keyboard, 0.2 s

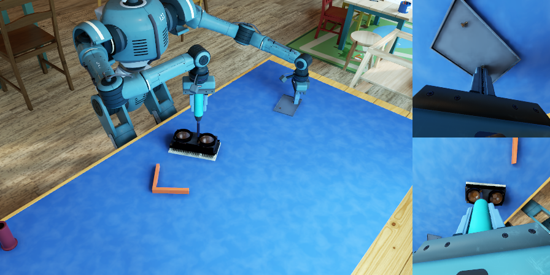R -16 828 1134, 0 100 -1, -100 0 -7, 34. L 438 1041 1488, 0 100 0, 1 0 100, 2. Base. Camera 1056, 1 65 76, 100 -2 0

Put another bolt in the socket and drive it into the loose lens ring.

R> x34 L> r1
